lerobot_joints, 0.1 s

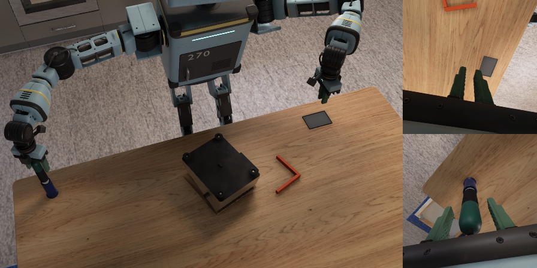R joints 95 88 -87 59 95 -81 1, 332 -761 951, 1 0 -100, 50 86 0, 62. L joints 139 59 -117 108 -76 85 -45, 453 332 1068, 0 1 -100, -100 0 -1, 16. Torso joints 470. Base. Camera 1402 -428 2300, -59 17 -79, 31 95 -2
{"right_j1.pos": 95.4, "right_j2.pos": 87.8, "right_j3.pos": -86.6, "right_j4.pos": 58.6, "right_j5.pos": 94.6, "right_j6.pos": -81.4, "right_j7.pos": 0.6, "right_grip.pos": 57, "left_j1.pos": 138.8, "left_j2.pos": 59.5, "left_j3.pos": -117.3, "left_j4.pos": 108.1, "left_j5.pos": -76.1, "left_j6.pos": 85.1, "left_j7.pos": -45.4, "left_grip.pos": 14, "t1.pos": 469.5, "forward.pos": 0.0, "left.pos": 0.0, "turn_left.pos": 0.0}

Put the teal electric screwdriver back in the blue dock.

{"right_j1.pos": 99.3, "right_j2.pos": 88.5, "right_j3.pos": -81.9, "right_j4.pos": 59.3, "right_j5.pos": 90.3, "right_j6.pos": -88.9, "right_j7.pos": 0.9, "right_grip.pos": 57, "left_j1.pos": 138.7, "left_j2.pos": 59.4, "left_j3.pos": -117.3, "left_j4.pos": 108.1, "left_j5.pos": -76.1, "left_j6.pos": 85.0, "left_j7.pos": -45.4, "left_grip.pos": 14, "t1.pos": 469.6, "forward.pos": 0.0, "left.pos": 0.0, "turn_left.pos": 0.0}
